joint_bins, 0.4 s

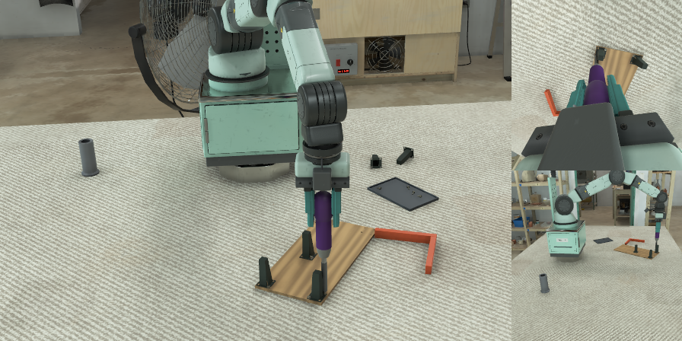R joints -17 60 -7 61 7 59 18, 616 120 176, 0 1 -100, -14 -99 -1, 35. Camera 1819 -7 840, -91 0 -42, 3 100 -4

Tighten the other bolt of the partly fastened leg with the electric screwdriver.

127 130 128 118 128 135 130 68
